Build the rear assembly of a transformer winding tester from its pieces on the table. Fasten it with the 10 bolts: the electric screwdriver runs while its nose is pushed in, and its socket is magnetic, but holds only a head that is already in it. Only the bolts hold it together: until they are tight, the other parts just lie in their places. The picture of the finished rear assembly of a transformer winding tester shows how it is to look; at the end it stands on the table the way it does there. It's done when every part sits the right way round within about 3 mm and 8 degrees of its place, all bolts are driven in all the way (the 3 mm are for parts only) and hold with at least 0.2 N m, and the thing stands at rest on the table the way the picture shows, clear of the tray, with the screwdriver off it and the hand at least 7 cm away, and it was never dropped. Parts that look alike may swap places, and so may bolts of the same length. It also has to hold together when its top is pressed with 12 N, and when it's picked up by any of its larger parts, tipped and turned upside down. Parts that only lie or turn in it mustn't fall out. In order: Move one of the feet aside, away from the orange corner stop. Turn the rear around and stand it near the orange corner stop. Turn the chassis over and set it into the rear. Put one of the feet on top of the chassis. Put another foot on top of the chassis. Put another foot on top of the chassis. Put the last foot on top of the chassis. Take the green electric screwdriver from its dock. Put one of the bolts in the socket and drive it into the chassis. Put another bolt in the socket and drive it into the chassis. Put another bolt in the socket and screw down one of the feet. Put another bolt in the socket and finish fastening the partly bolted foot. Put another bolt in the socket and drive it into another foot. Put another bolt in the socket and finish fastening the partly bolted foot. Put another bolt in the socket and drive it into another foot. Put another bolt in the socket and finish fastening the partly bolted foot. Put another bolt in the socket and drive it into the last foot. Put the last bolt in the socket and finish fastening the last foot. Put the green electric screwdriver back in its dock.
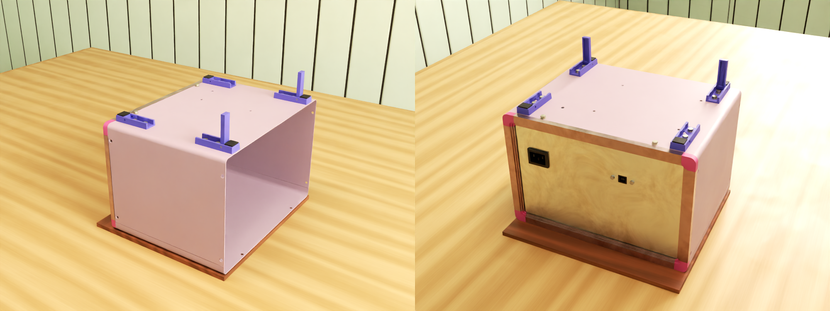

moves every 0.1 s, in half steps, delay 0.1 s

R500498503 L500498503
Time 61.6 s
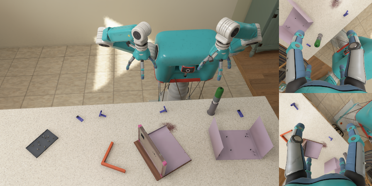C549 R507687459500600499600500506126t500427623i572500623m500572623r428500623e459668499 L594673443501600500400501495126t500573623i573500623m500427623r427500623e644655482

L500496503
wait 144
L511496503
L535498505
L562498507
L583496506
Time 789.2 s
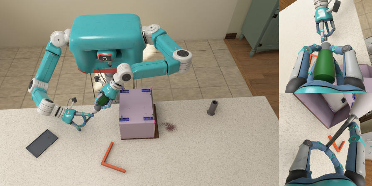C549 R433740408583556492496493400000t500494611i577500622m500506611r417500619e352735470 L456709416440577476448487585027t500523622i521500623m500482622r479500622e556672453

Rt500495500m500505500 Li460497469m502538468r538496472
Rt500495500i509500495m500506500r494500496 Li460497469m502538468r538496472
Ri512500493m500504500r491500493 Li460497469m502538468r538496472
Ri511500493r492500494 Li460497469m502538468r538496472
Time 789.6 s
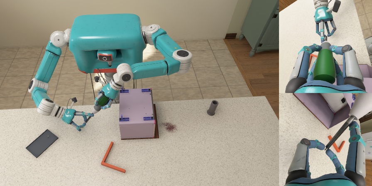C549 R434740408583556492496493400010t500488611i580500620m500511611r414500617e352735470 L456709416440577476448487585027t500523622i521500623m500482622r479500622e556672453

Ri509500494r493500494 Li460497469m502538468r538496472
Ri508500494 Li460497470m502538469r538496472
R499498501i508500494r494500495 Li460497469m502538468r538496472
R494500500t500500501i507500494r495500495 Li460497469m502538468r538496472
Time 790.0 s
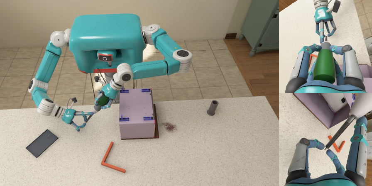C549 R434740408583556492496493400012t500487610i591500613m500513611r408500612e352735470 L456709416440577476448487585027t500523622i521500623m500482622r479500622e556672453

R489504500i508500493r497500497 Li460497469m502538468r538496472
R483506500i504500497r497500498 Li460497469m502538468r538496472
R482506498i502500498r497500497 Li460497469m502538468r538496472
R484506498r497500497 Li460497469m502538468r538496472
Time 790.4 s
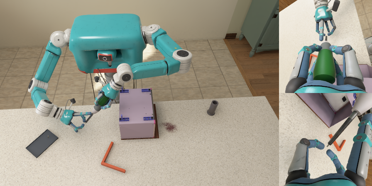C549 R431741408583556492496493400012t500487611i596500609m500513611r406500610e352736471 L456709416440577476448487585027t500523622i521500623m500482622r479500622e556672453

R492504500 Li460497469m502538468r538496472
Li460497469m502538468r538496472
Li460497469m502538468r538496472
Li460497469m502538468r538496472
Li460497469m502538468r538496472
Li460497469m502538468r538496472
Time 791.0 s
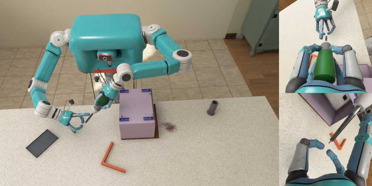C549 R429742408583556492496493400012t500487611i597500608m500513611r404500608e351736472 L456709416440577476448487585027t500523622i521500623m500482622r479500622e556672453

Li460497469m502538468r538496472
Li460497469m502538468r538496472
Li460497469m502538468r538496472
Li460497469m502538468r538496472
Li460497469m502538468r538496472
Li460497469m502538468r538496472
Li460497469m502538468r538496472
Li460497469m502538468r538496472
Li460497469m502538468r538496472
Li460497469m502538468r538496472
Li460497469m502538468r538496472
Li460497469m502538468r538496472
Li460497469m502538468r538496472
Li460497469m502538468r538496472
Li460497469m502538468r538496472
Li460497469m502538468r538496472
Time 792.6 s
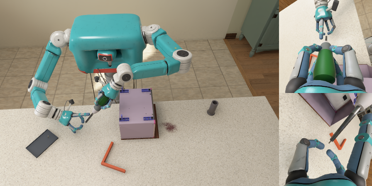C549 R429742408583556492496493400012t500487611i597500608m500513611r404500608e351736472 L456709416440577476448487585027t500523622i521500623m500482622r479500622e556672453

R494492503t500501499m500499499 L507490504i460497469m502538468r538496472
R477480502497498503500t500503498i498500502m500496498r502500502 L528478509501500499500i460497469m502538468r538496472
R462472504491494508500t500506496i495500504m500492495r505500504 L549462514504498496500i460497469m502538468r538496472
R460474505480484517500t500507495m500490493r505500504 L569446519509496494500i460497469m502538468r538496472
R462482504471476525500t500499501i498500501m500502502r499500500 L579436524510496493500i460497469m502538468r538496472
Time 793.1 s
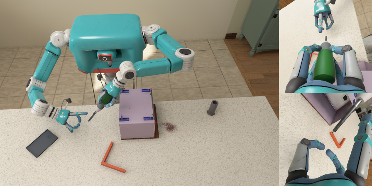C549 R425739408581558492498490401006t500490610i595500609m500509609r405500609e348734472 L462706418442578477448486584027t500523622i521500623m500482622r479500622e560670455

R460492502467470529500t500496503i504500497r497500497 L582436530510496493500i460497469m502538468r538496472
R456500504467468529500 L583440534510496493500i460497469m502538468r538496472
R452508502470466529500 L583444540510496493500i460497469m502538468r538496472
R451512498471464531500 L586446542509496492500i460497469m502538468r538496472
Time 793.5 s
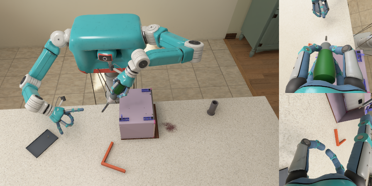C549 R416738408570571493522469407008t500489610i596500609m500510610r405500609e343727470 L479693423446582481444482581027t500523622i521500623m500482622r479500622e572663464

R448514495473464529500r500500501 L588448545509496492500i460497469m502538468r538496472e550472560
R448520495475464529500 L588450545510496493500i460497469m502538468r538496472
R449526494477462528500r500500501 L587454544510496493500i460497469m502538468r538496472
R449526491478458529500 L587456544510496493500i460497469m502538468r538496472
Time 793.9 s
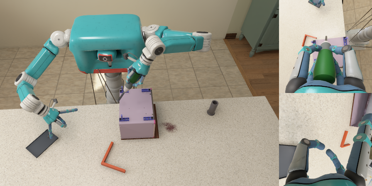C549 R404743407555583494552460425009t500489611i597500608m500511611r404500608e339722469 L498683433451586485441480578027t500523622i521500623m500482622r479500622e583658476

R449528491481458529500 L587460544509496492500i460497469m502538468r538496472
R449528491483458528500r499500499 L586466545510494490500i460497469m502538468r538496472e532486561
R452526491484456527500 L581480549514494489500i460497469m502538468r538496472
R453526492485456528500 L566502548516492488500i460497469m502538468r538496472
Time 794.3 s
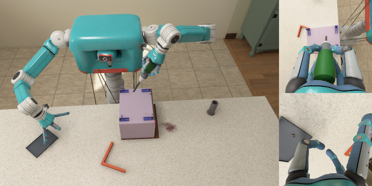C549 R394749405540592496577464448009t500489611i597500608m500511611r405500610e337717468 L514677441456589488438479575027t500522622i521500623m500482622r479500622e591656490

R458526494488456528500 L535532533513492487500i460497469m502538468r538496472
R460524494491454528500 L510550516510494490500i460497469m502538468r538496472
R463522494495456527500 L494544506i460497469m502538468r538496472
R470518495495458524500 L493526501i460497469m502538468r538496472
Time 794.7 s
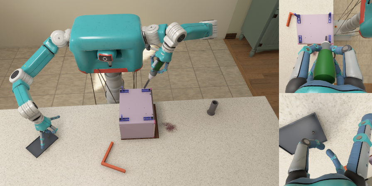C549 R383757403519598497597481484009t500489611i597500608m500511611r405500610e337714466 L525682449465594496431477569027t500522622i521500623m500482622r479500622e594657496

R477512500497464520500 L494508503i460497469m502538468r538496472
R483506500500470517500 Li460497469m502538468r537496472
R490502501500478514500 L499494501i460497469m502538468r538496472
R494500503500486508500 Li460497469m502538468r538496472
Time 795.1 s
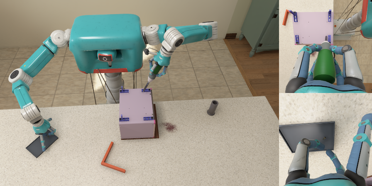C549 R377760402504600499599496512009t500489611i597500608m500511611r405500610e338712464 L524687449465594496431477569027t500522622i521500623m500482622r479500622e594658496

R497496503499492504500 Li460497469m502538468r538496472
R499496501 L500494503i460497469m502538468r538496472
R500496500500500500500 Li460497469m502538468r538496472
Li460497469m502538468r537496472
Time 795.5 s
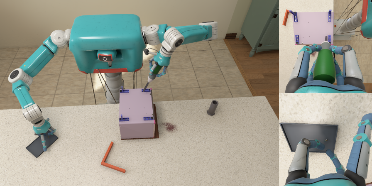C549 R376761402500600499598500519009t500489611i597500608m500511611r405500610e338711464 L524687449465594496431477569027t500522622i521500623m500482622r479500622e594658496

Li460496469m502538468r537496472
Li460496469m502538468r538496472
Li460496469m502538468r538496472
Li460496469m502538468r537496472
Li460496469m502538468r537496472
Li460496469m502538468r537496472
Li460496469m502538468r537496472
Li460496469m502538468r537496472
Li460496469m502538468r537496472
Li460496469m502538468r537496472
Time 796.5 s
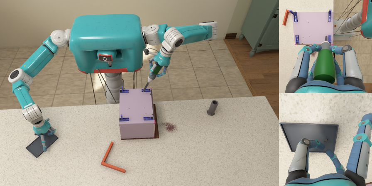C549 R376761402500600499598500519009t500489611i597500608m500511611r405500610e338711464 L524687449465594496431477569027t500522622i521500623m500482622r479500622e594658496

Li460496469m502538468r537496472
Li460496469m502538468r537496472
Li460496469m502538468r537496472
Li460496469m502538468r537496472
Li460496469m502538468r537496472
Li460496469m502538468r537496472
Li460496469m502538468r537496472
Li460496469m502538468r537496472
L500494506i460496469m502538468r537496472
L501494510i460496469m502538468r537496472
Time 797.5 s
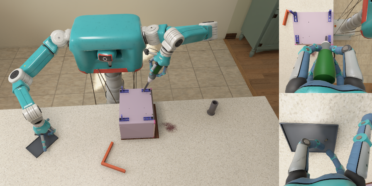C549 R376761402500600499598500519009t500489611i597500608m500511611r405500610e338711464 L524687449465594496431477569027t500522622i521500623m500482622r479500622e594658496

L501494513i460496469m502538468r537496472
L503494514i460496469m502538468r537496472
L503494514i460496469m502538468r537496472
L500496514i460496469m502538468r537496472
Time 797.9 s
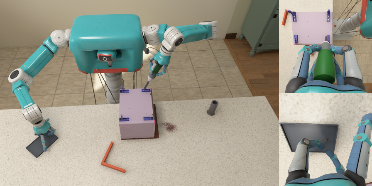C549 R376761402500600499598500519009t500489611i597500608m500511611r405500610e338711464 L524687451465594496431477569027t500522622i521500623m500482622r479500622e595658498

L500498514i460496469m502538468r537496472
L500500511i460496469m502538468r537496472
L500500508i460496469m502538468r537496472
L500502506i460496469m502538468r537496472
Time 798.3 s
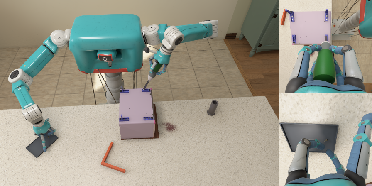C549 R376761402500600499598500519009t500489611i597500608m500511611r405500610e338711464 L525687453465594496431477569027t500522622i521500623m500482622r479500622e596658500

L500502503i460496469m502538468r537496472
L499500501i460496469m502538468r537496472
Li460496469m502538468r537496472
L500498503i460496469m502538468r537496472
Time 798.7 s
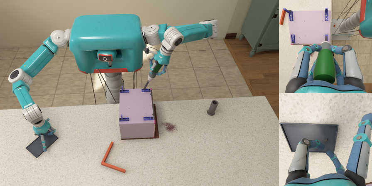C549 R376761402500600499598500519009t500489611i597500608m500511611r405500610e338711464 L524689454465594496431477569027t500522622i521500623m500482622r479500622e596658500

Li460496469m502538468r537496472
L501498501i460496469m502538468r537496472
L501498501i460496469m502538468r537496472
L500498503i460496469m502538468r537496472
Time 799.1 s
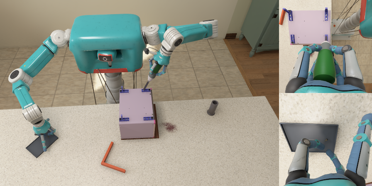C549 R376761402500600499598500519009t500489611i597500608m500511611r405500610e338711464 L524690454465594496431477569027t500522622i521500623m500482622r479500622e596658500

L500498503i460496469m502538468r537496472
Li460496469m502538468r537496472
Li460496469m502538468r537496472
Li460496469m502538468r537496472
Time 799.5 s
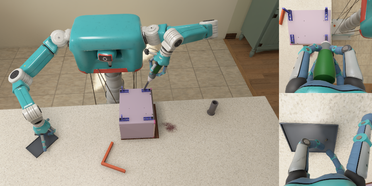C549 R376761402500600499598500519009t500489611i597500608m500511611r405500610e338711464 L524690454465594496431477569027t500522622i521500623m500482622r479500622e596658500

Li460496469m502538468r537496472
Li460496469m502538468r537496472
Li460496469m502538468r537496472
Li460496469m502538468r537496472
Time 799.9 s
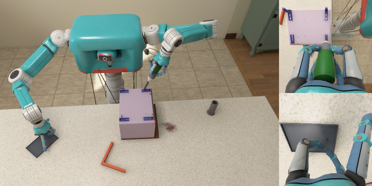C549 R376761402500600499598500519009t500489611i597500608m500511611r405500610e338711464 L524690454465594496431477569027t500522622i521500623m500482622r479500622e596658500

Li460496469m502538468r537496472
Li460496469m502538468r537496472
L499496504i460496469m502538468r537496472
Li460496469m502538468r537496472
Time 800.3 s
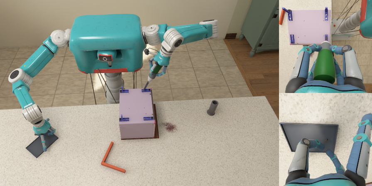C549 R376761402500600499598500519009t500489611i597500608m500511611r405500610e338711464 L524690454465594496431477569027t500522622i521500623m500482622r479500622e596658500

L501494504i460496469m502538468r537496472
Li460496469m502538468r537496472
L503496503i460496469m502538468r537496472
L503496503t500477487i460496469m502538468r537496472
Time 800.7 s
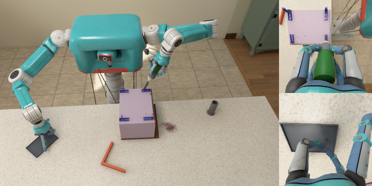C549 R376761402500600499598500519009t500489611i597500608m500511611r405500610e338711464 L524690454465594496431477569027t500522622i521500623m500482622r479500622e596658501

L503496503i460496469m502538468r537496472
L491492503500500492500i460496469m502538468r538496472e492490483
L467488501502498476500i460496469m502538468r538496472
L449484499503498466500i460496470m502538468r538496472
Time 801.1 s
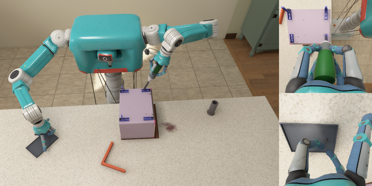C549 R376761402500600499598500519009t500489611i597500608m500511611r405500610e338711464 L524690454467594496431478569027t500522622i521500623m500482622r479500622e596658500

L445486498502500465500i461496470m502538468r538496471
L452488499501500469500i460496469m502538468r538496471
L459490504500500472500i460496469m502538468r537496472
L467494504500500477500i460496469m502538468r537496472e450476457
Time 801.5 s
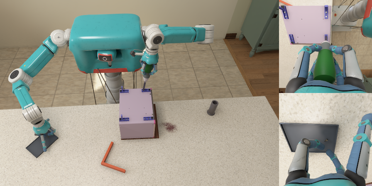C549 R376761402500600499598500519009t500489611i597500608m500511611r405500610e338711464 L514689453491600498427495568027t500523622i521500623m500482622r479500622e584653481

L482496501i460496470m502538468r538496472
L494496503i460496470m502538468r538496472
Li460496470m502538468r537496472
L500496503i460496469m502538468r537496472
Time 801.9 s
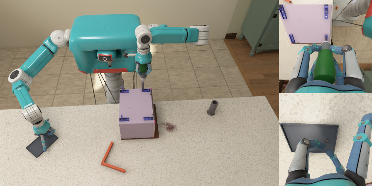C549 R376761402500600499598500519009t500489611i597500608m500511611r405500610e338711464 L510688454501600498427502568027t500523622i521500623m500482622r479500622e577650475

Li460496469m502538468r537496472
Li460496469m502538468r537496471
Li460496470m502538469r537496472
Li460496470m502538468r537496472
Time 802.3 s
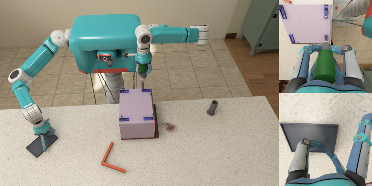C549 R376761402500600499598500519009t500489611i597500608m500511611r405500610e338711464 L510688454501600498427502568027t500523622i521500623m500482622r479500622e577650475

L500502503i460496469m502538468r537496472
L500508503i460496469m502538468r537496472
L500508503i460496470m502537470r537496472
Li460496470m502536471r537496472
